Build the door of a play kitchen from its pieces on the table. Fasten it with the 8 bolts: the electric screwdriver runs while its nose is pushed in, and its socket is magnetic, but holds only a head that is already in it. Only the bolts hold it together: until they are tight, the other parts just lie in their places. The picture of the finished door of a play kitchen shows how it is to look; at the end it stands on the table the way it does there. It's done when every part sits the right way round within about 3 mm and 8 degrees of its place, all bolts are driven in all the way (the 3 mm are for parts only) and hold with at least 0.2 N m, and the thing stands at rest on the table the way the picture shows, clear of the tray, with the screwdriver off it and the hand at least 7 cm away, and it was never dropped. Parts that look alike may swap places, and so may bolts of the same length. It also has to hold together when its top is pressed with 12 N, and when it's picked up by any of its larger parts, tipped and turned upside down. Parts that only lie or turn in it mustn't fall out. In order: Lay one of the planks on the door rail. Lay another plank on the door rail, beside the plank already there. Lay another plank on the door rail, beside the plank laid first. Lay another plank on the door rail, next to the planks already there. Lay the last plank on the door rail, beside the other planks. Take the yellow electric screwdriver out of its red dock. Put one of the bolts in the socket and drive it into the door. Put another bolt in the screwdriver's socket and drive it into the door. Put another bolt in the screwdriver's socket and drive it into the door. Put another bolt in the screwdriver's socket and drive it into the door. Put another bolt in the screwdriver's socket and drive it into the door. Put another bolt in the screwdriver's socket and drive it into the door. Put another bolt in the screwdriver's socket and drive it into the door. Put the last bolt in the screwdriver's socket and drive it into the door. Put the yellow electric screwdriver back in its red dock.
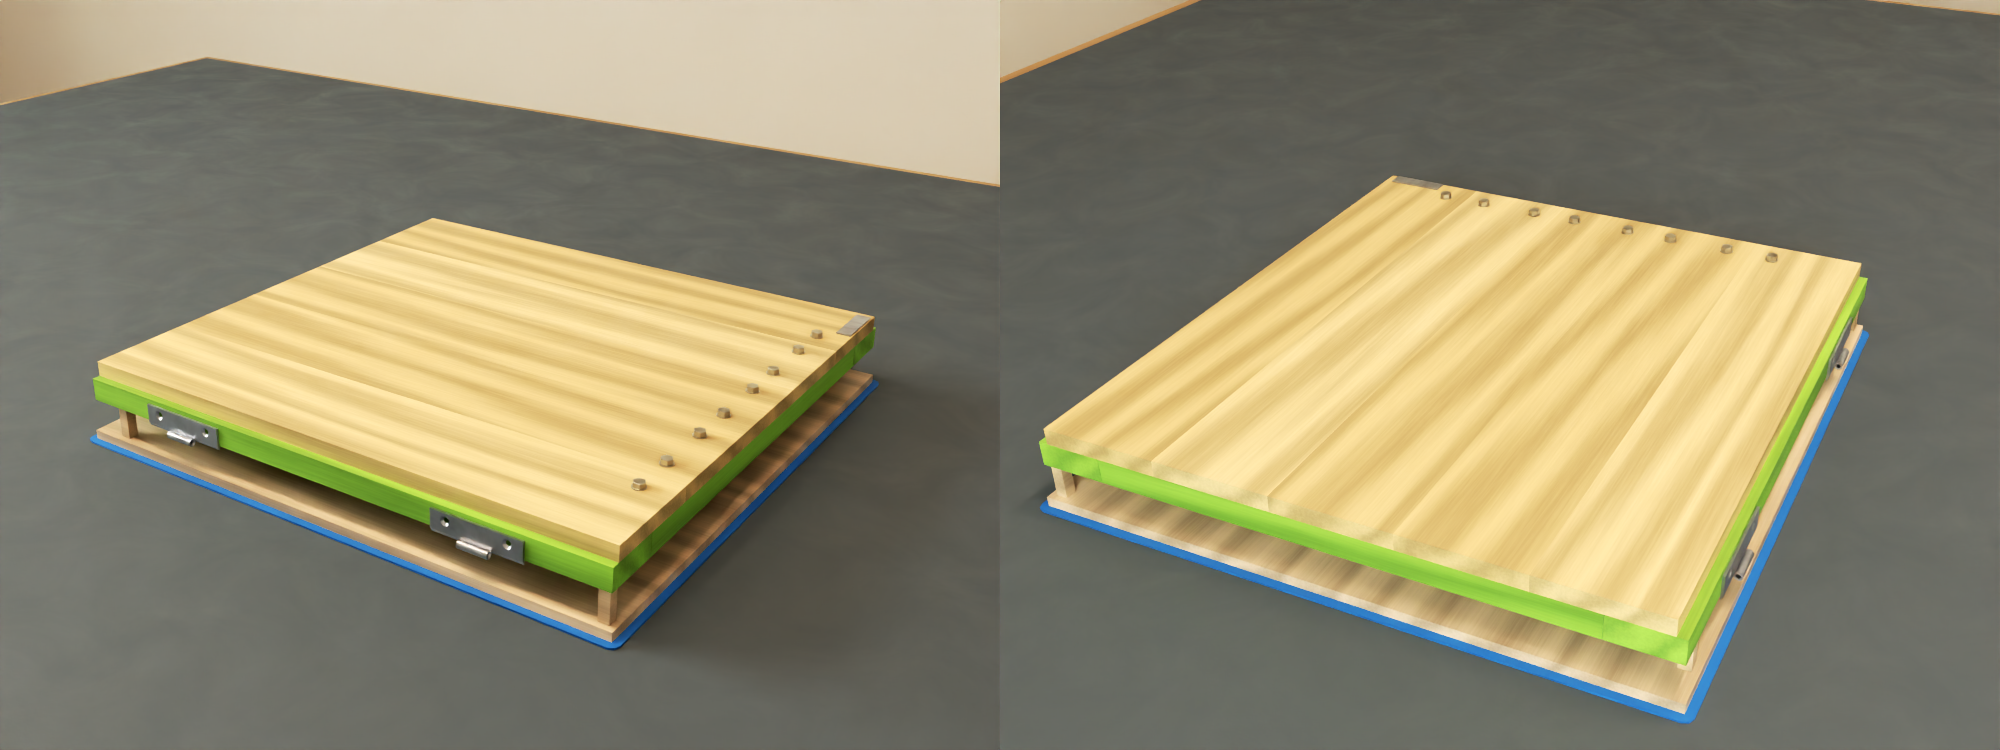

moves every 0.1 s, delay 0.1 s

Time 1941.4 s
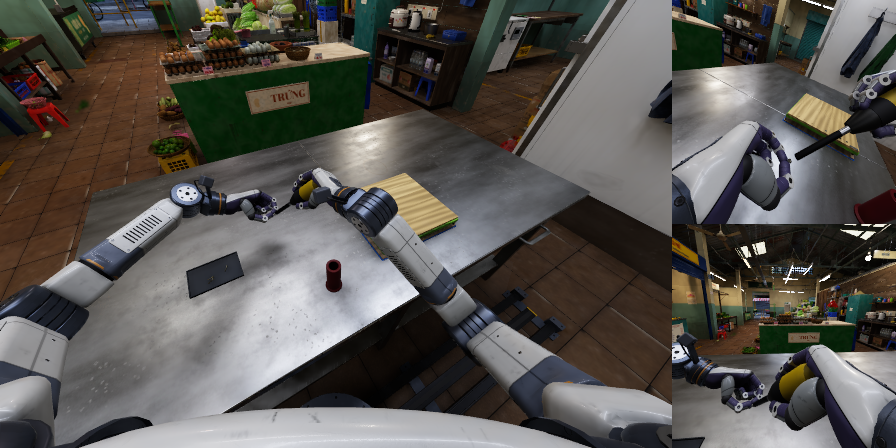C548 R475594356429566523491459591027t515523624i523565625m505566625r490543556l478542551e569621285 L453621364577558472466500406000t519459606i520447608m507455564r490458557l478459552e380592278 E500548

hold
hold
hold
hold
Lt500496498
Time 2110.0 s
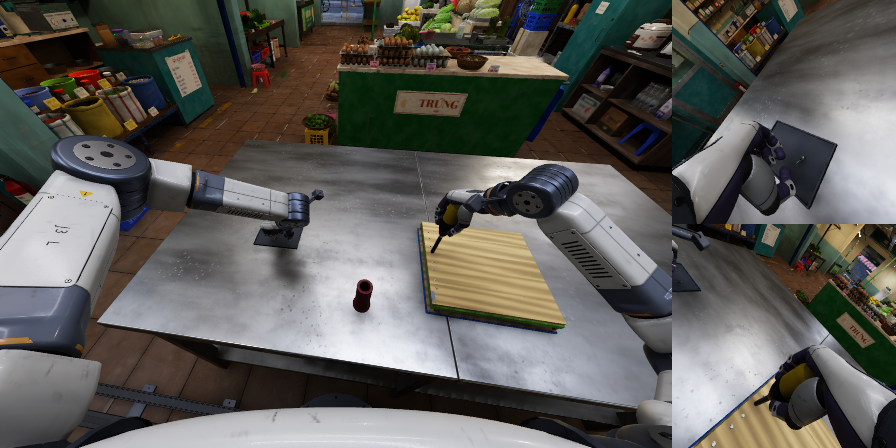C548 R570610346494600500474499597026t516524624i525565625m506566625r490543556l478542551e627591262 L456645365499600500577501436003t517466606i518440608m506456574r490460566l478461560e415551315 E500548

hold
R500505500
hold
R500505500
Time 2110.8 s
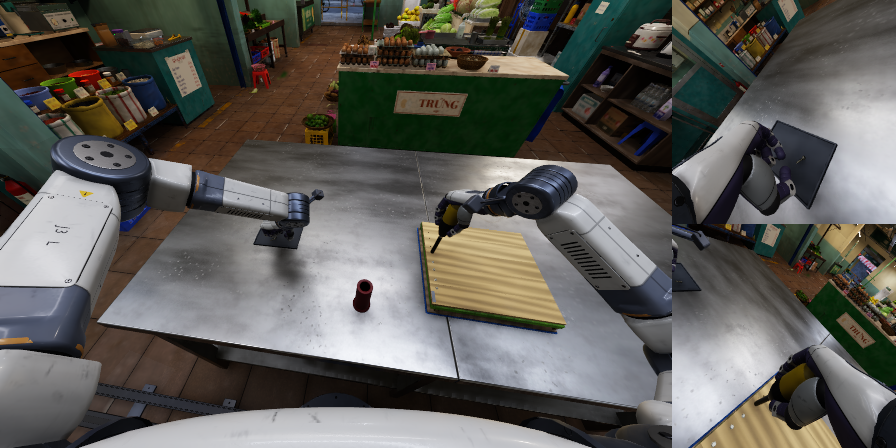C548 R570610346494600500474499597027t516524624i524565626m506566625r490543556l478542551e627591261 L456645365499600500577501436003t517466606i518440608m506457574r490460566l478461560e415551315 E500548

hold
hold
hold
hold
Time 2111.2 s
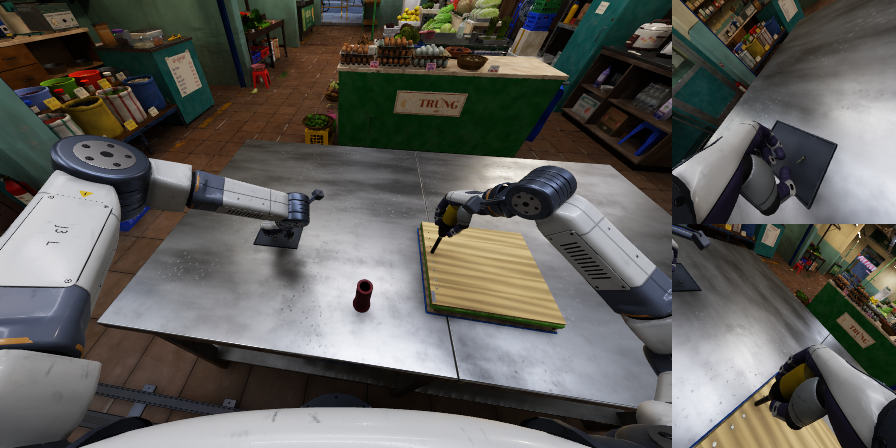C548 R570610346493600500474499597027t515524624i524565625m506566625r490543556l478542551e627591261 L456645365499600500577501436003t517466606i518440608m506456574r490460566l478461560e415551315 E500548

hold
R500506501
Rt502529490
hold
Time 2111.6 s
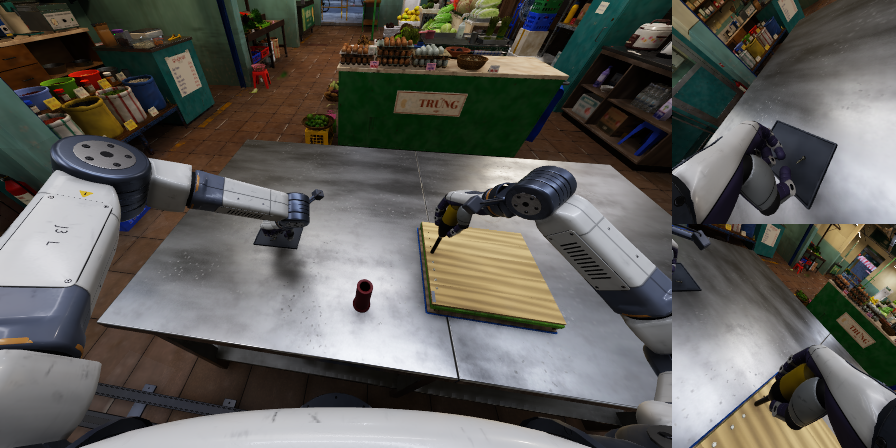C548 R570611346493600500474499597027t515524624i524565625m506566625r490543556l478542551e627592261 L456645365499600500577501436003t517466606i518440608m506457574r490460566l478461560e415551316 E500548

hold
hold
R500506500
hold
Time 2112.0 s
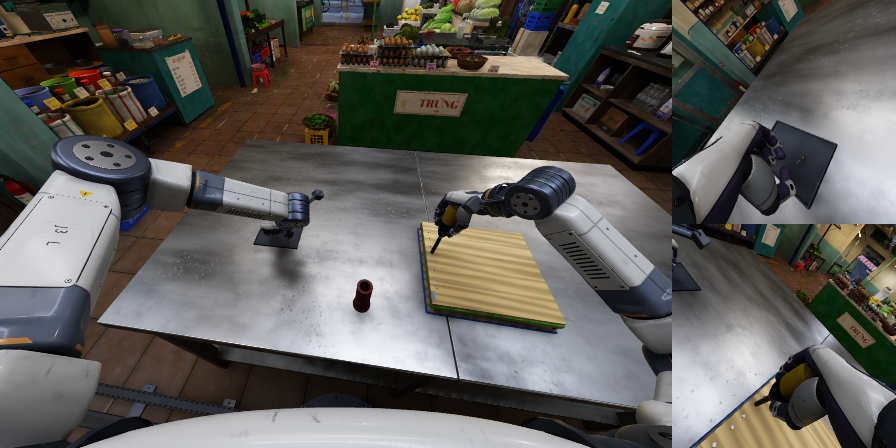C548 R570611346493600499474499597027t515524624i524565625m506566625r490543556l478542551e627592261 L456645365499600500577501436003t517466606i518440608m506457574r490460566l478461560e415551315 E500548

hold
hold
hold
hold
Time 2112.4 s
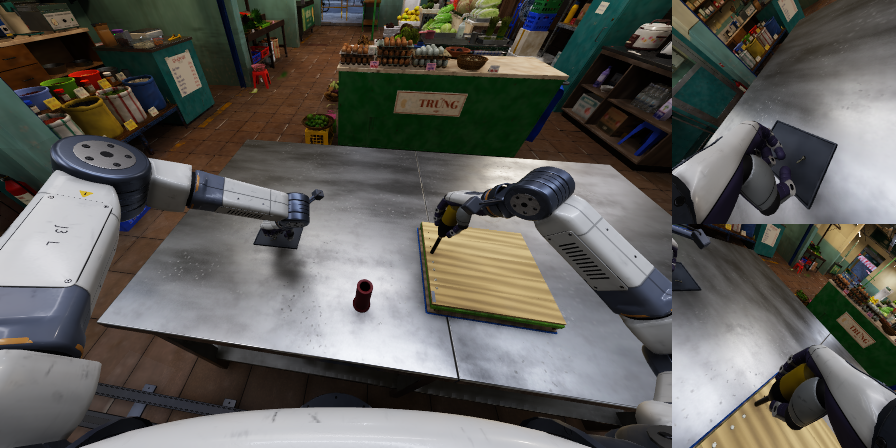C548 R570611346494600500474499597027t515524624i524565625m506566625r490543556l478542551e627592261 L456645365499600500577501436003t517466606i518440608m506457574r490460566l478461560e415551315 E500548

hold
R500506500
hold
Rt503529490
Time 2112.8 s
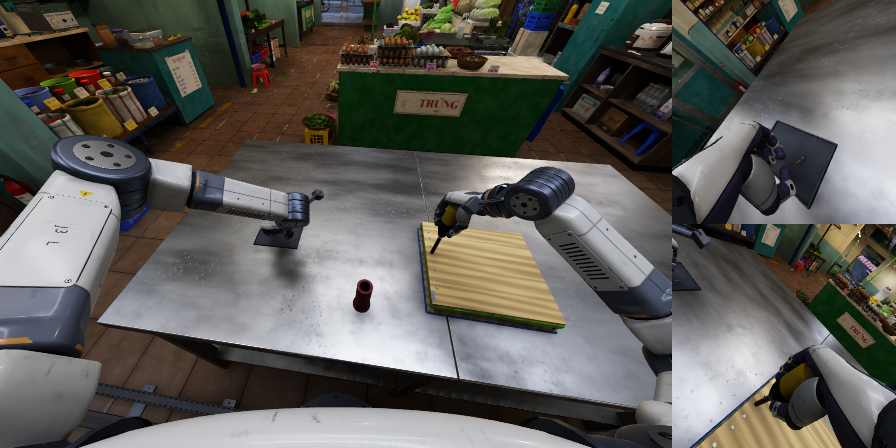C548 R570611346494600500474499597027t515524624i524565625m506566625r490543556l478542551e627592261 L456645365499600500577501436003t517466606i518440608m506456574r490460566l478461560e415551315 E500548

hold
hold
R500506500
hold
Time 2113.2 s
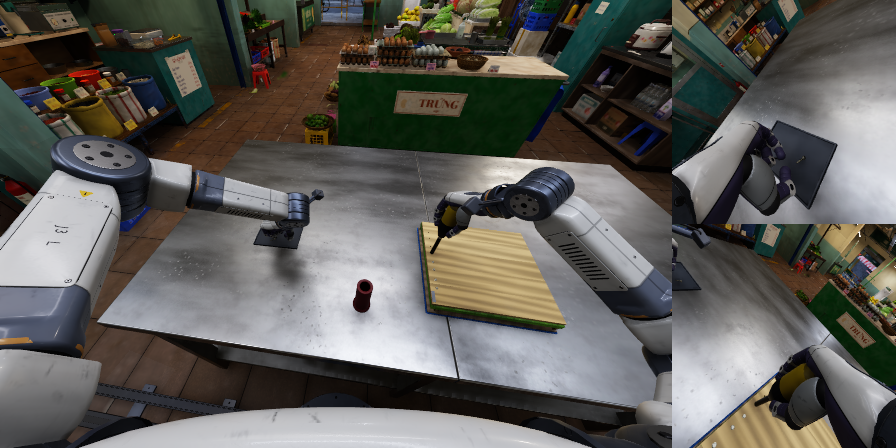C548 R569611346494600500474499597027t515524624i524565625m506566625r490543556l478542551e627592261 L456645365499600500577501436003t517466606i518440608m506456574r490460566l478461560e415551315 E500548

hold
Ri498490497
Rt510530490i498492497
R501506500i498490497
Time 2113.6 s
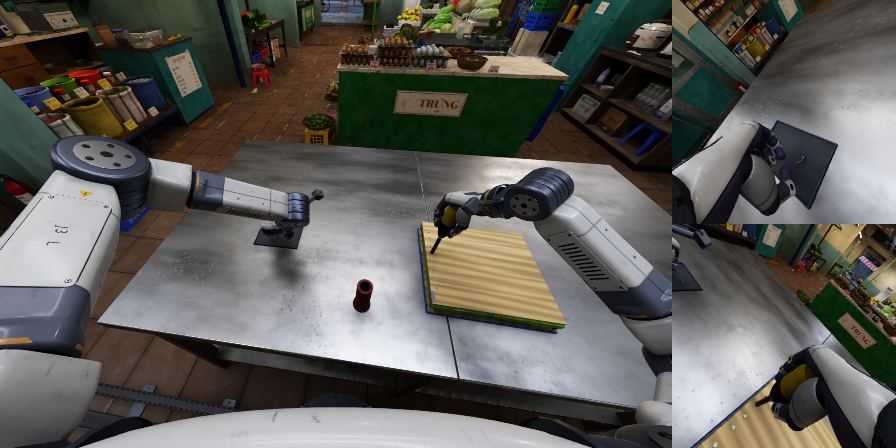C548 R569611346493600500474499597027t513523624i524564625m506567625r490543556l478542551e627592261 L456645365499600500577501436003t517466606i518440608m506456574r490460566l478461560e416551315 E500548

hold
Ri498489497
hold
hold
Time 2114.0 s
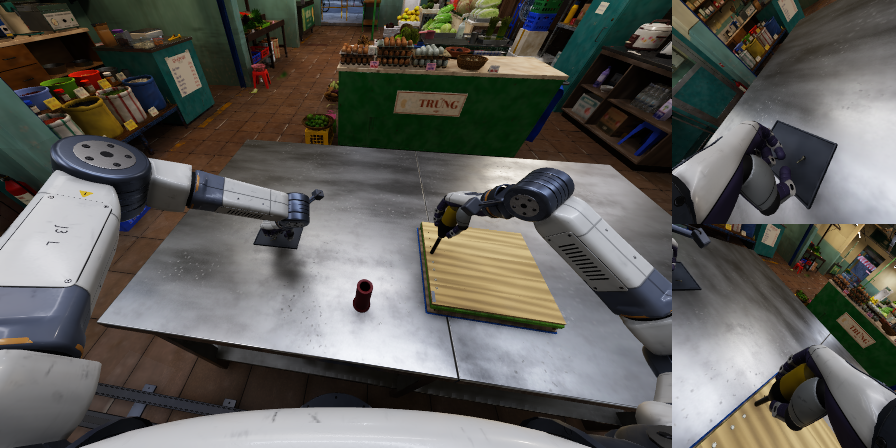C548 R570611346494600500474499597027t515524624i524565625m506567625r490543556l478542551e627592261 L456645365499600500577501436003t517466606i518440608m506456574r490460566l478461560e415551316 E500548

Re503496498
hold
hold
Rt504529490i498488496
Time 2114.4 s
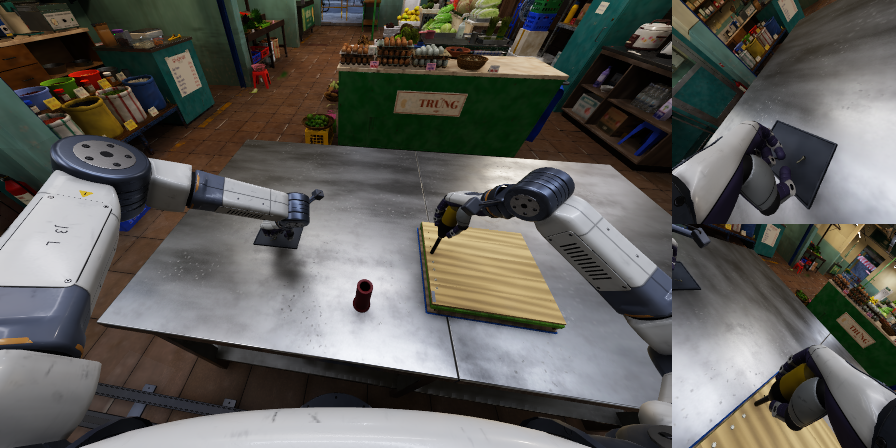C548 R570611346494600500474499597027t515524624i524565625m506566625r490543556l478542551e627590261 L456645365499600500577501436003t517466606i518440608m506456574r490460566l478461560e415551315 E500548

hold
R500504500
R500502500
R500500500
R500498500
R500495500
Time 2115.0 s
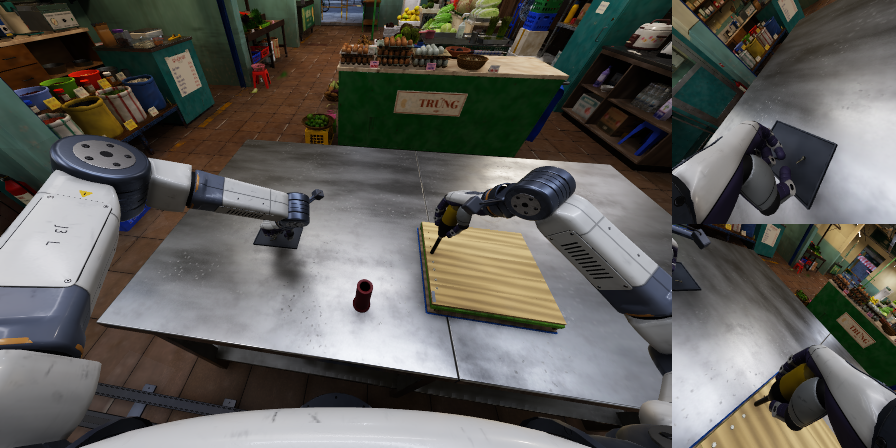C548 R570610346494600500474499597027t515524624i524565625m506566625r490543556l478542551e627590261 L456645365499600500577501436003t517466606i518440608m506456574r490460566l478461560e415551315 E500548

R500492500
R500486500
R500481499
R500486499
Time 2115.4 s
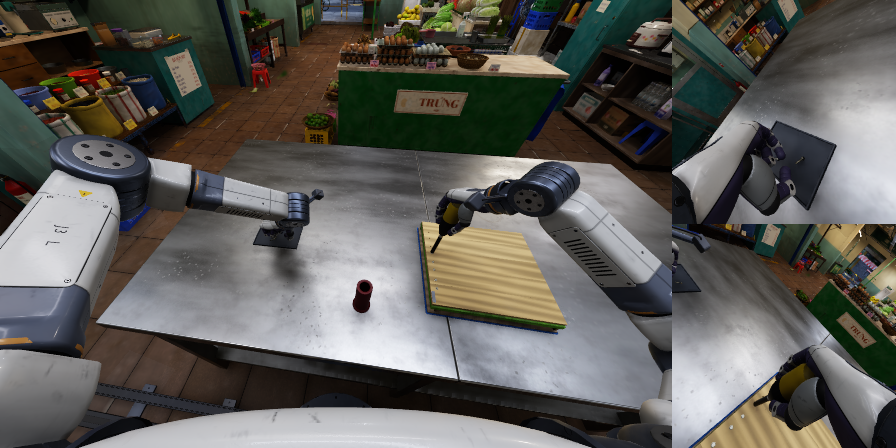C548 R569607345493600499474499597027t516524624i524565625m506566625r490543556l478542551e627589262 L456645365499600500577501436003t517466606i518440608m506456574r490460566l478461560e415551315 E500548

Rt502530490
hold
hold
Rt502529490
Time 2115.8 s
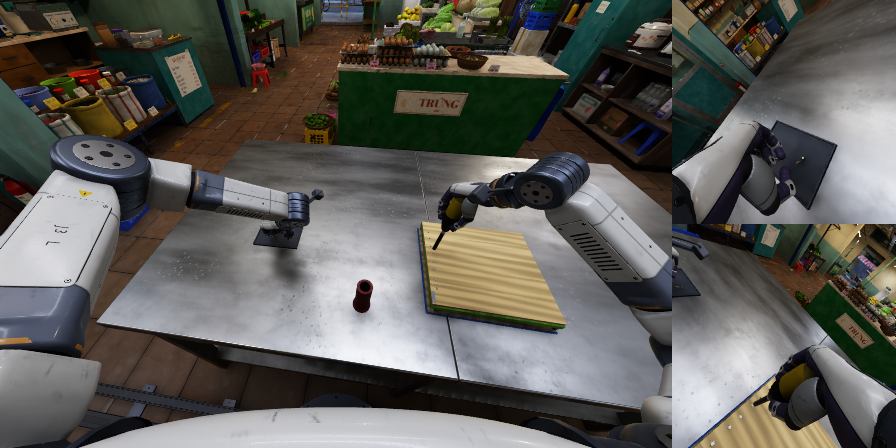C548 R570605345493600499474499597027t516524624i524565625m506566625r490543556l478542551e627588263 L456645365499600500577501436003t517466606i518440608m506456574r490460566l478461560e415551315 E500548

hold
hold
hold
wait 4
Rt501529490
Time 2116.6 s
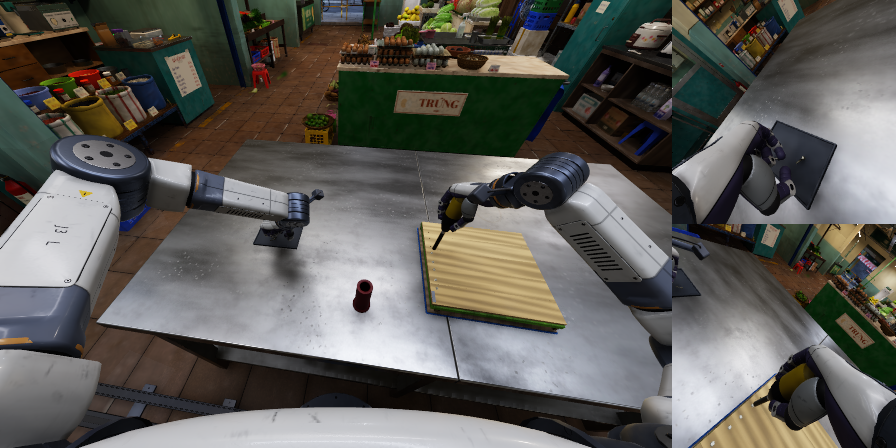C548 R570605345493600499474499597027t516524624i524565625m506566625r490543556l478542551e627588263 L456645365499600500577501436003t517466606i518440608m506456574r490460566l478461560e415551315 E500548

hold
hold
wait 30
Rt501529491
hold
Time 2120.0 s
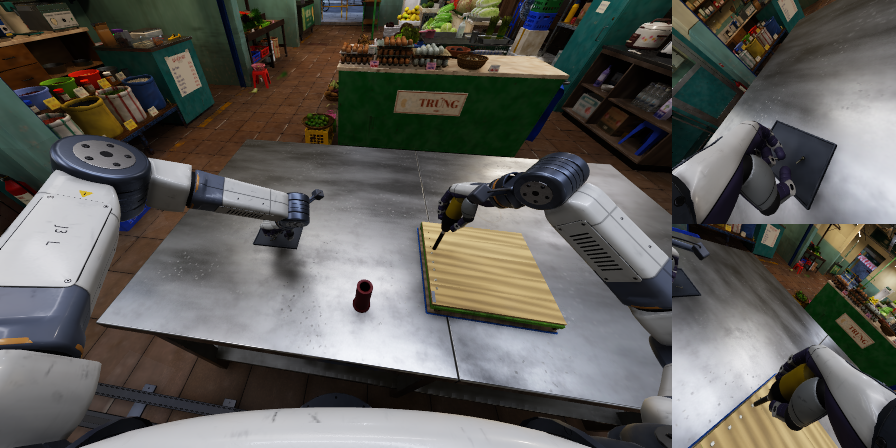C548 R570605345493600499474499597027t516524624i524565625m506566625r490543556l478542551e627588263 L456645365499600500577501436003t517466606i518440608m506456574r490460566l478461560e415551315 E500548

Ri499489497
Rt502529490
hold
hold
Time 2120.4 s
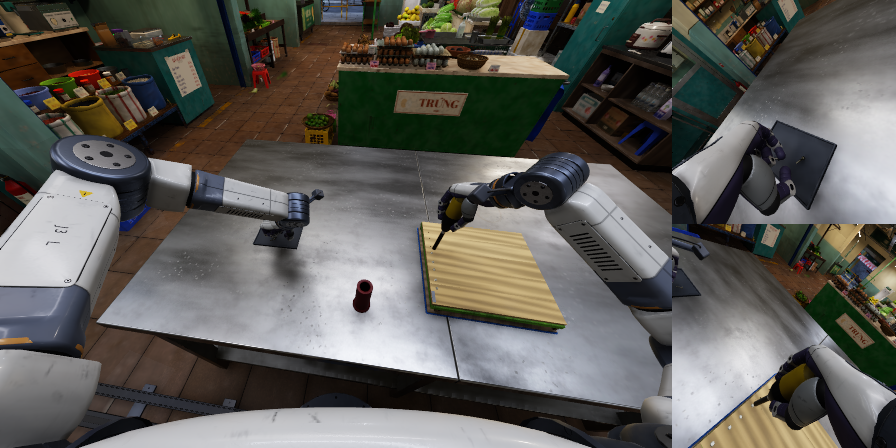C548 R570605345493600499474499597027t515524624i525565625m506567625r490543556l478542551e627588263 L456645365499600500577501436003t517466606i518440608m506456574r490460566l478461560e415551315 E500548

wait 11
Ri498488496
hold
Rt503529490
hold
hold
hold
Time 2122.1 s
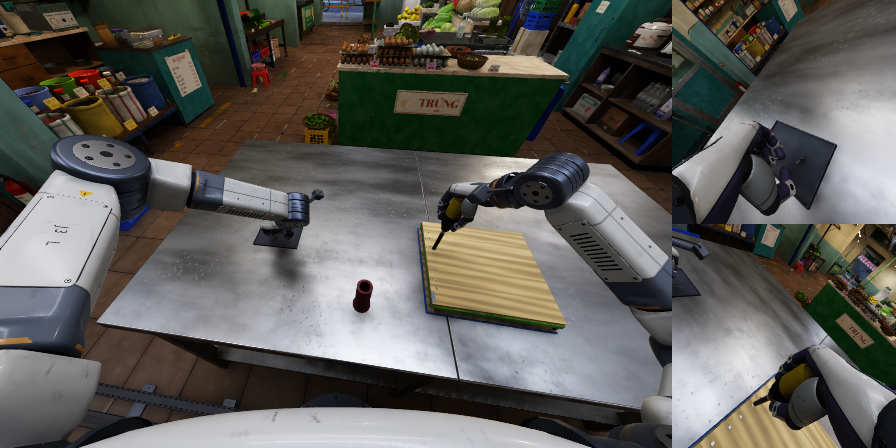C548 R570605345493600499474499597027t516524624i525565625m506567625r490543556l478542551e627588263 L456645365499600500577501436003t517466606i518440608m506457574r490460566l478461560e415551315 E500548

hold
hold
hold
hold
hold
hold
hold
hold
hold
Ri497488496
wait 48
Rm500486494 L501502502
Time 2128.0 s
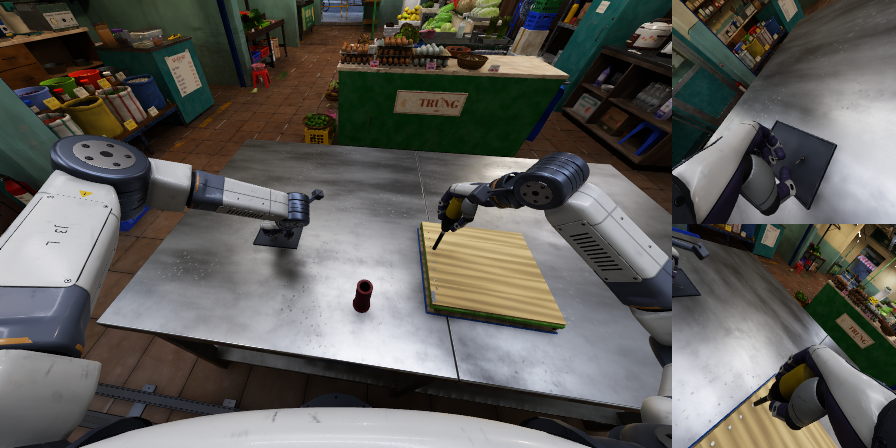C548 R570605345493600499474499597027t515524624i524565625m506567625r490543556l478542551e627588263 L456645365499600500577501436003t517466606i518440608m506457574r490460566l478461560e415551315 E500548

L502505505500501500500
L503508507500502500500
L503509507500502500500
L502508505e500512500
